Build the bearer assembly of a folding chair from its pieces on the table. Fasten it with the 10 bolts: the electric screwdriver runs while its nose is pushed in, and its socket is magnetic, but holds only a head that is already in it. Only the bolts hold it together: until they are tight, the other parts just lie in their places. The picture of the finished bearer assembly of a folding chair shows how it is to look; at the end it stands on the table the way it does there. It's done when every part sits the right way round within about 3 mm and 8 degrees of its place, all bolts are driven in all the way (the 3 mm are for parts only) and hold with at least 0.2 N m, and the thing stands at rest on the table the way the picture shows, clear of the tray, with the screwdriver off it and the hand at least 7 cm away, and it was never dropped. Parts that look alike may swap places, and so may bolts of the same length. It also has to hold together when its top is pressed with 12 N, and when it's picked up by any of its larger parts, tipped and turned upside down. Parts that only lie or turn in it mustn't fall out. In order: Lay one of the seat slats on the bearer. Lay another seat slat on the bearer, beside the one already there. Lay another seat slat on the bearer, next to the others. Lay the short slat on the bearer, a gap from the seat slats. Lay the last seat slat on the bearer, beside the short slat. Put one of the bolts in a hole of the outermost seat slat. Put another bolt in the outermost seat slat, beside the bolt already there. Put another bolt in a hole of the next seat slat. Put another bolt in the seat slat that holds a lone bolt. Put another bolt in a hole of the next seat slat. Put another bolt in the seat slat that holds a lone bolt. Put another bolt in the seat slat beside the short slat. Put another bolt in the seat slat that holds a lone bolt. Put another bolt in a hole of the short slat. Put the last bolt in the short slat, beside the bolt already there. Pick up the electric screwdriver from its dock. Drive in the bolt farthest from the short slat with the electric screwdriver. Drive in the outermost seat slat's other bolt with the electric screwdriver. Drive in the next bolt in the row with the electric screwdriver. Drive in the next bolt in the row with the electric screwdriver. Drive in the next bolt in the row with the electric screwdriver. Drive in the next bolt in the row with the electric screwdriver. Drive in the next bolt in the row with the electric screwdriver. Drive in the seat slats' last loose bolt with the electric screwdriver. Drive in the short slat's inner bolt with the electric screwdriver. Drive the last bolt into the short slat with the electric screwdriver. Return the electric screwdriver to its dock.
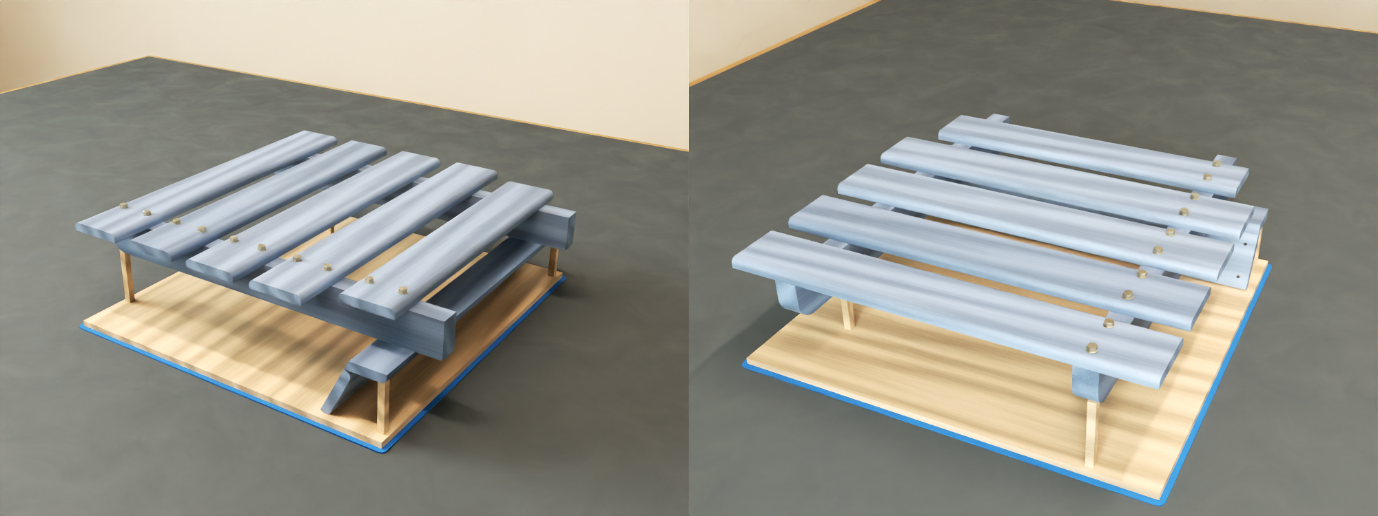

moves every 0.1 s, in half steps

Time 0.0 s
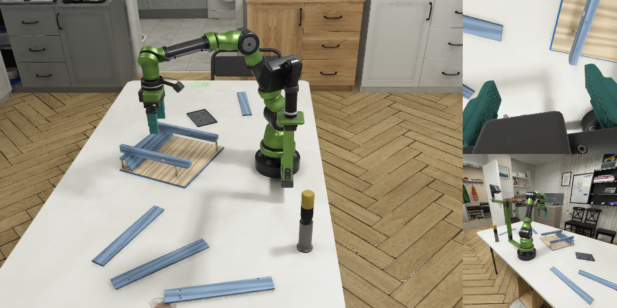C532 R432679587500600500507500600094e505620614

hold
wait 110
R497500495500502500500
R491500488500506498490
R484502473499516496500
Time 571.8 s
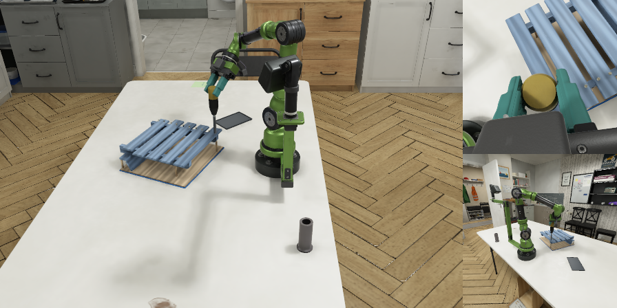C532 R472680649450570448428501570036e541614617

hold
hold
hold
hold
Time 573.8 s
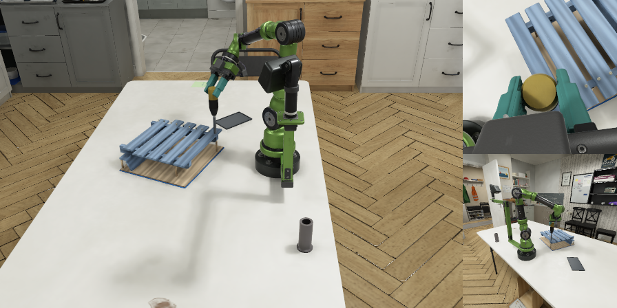C532 R472681649451570448428501569036e541614617

hold
hold
hold
hold
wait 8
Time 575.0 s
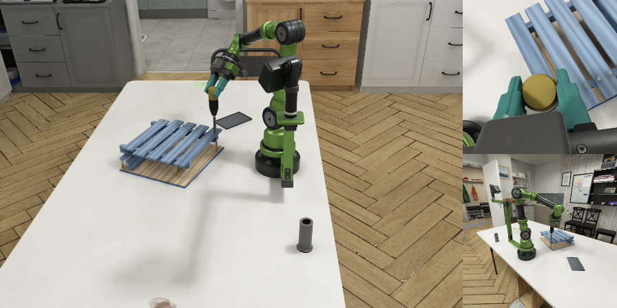C532 R472681649450570448428500570036e541614617

hold
hold
hold
hold
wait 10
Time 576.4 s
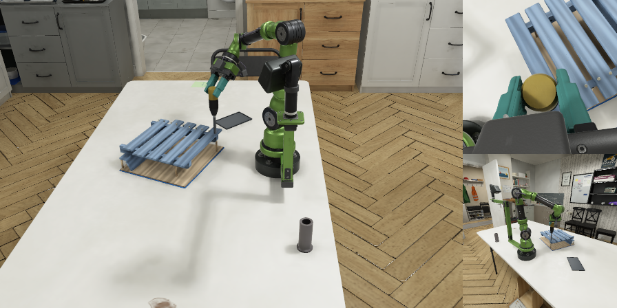C532 R472681649450570448428500570036e541614617

hold
hold
hold
hold
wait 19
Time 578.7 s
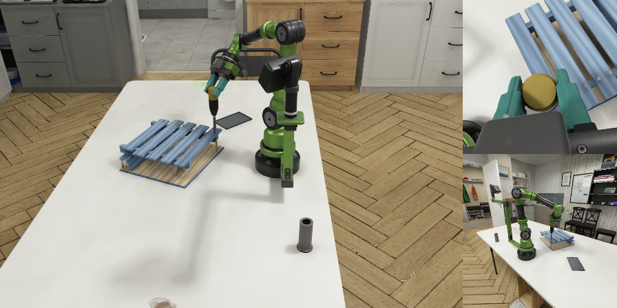C532 R472681649450570448428500570036e541614617

hold
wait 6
R500500498
R498490498
R496486499
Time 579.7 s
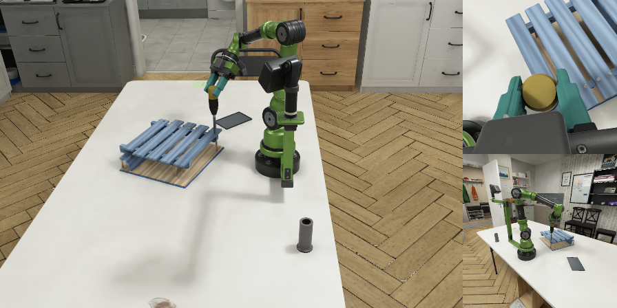C532 R472679648451570448428500569036e541614616

R494484499
R489482504
R484486510
R478492511
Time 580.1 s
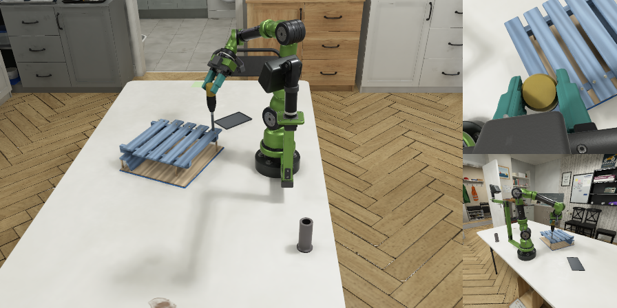C532 R470677649451570449428500569036e540614617

R478496511
R484500510
R491500506
R498502502
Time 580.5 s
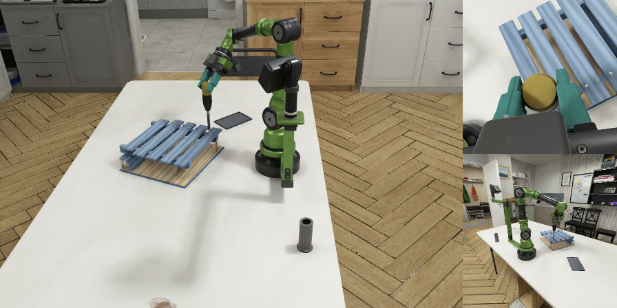C532 R466677651451570449428500569036e538614620

R502504500
R502504500
R500504500
R500504500
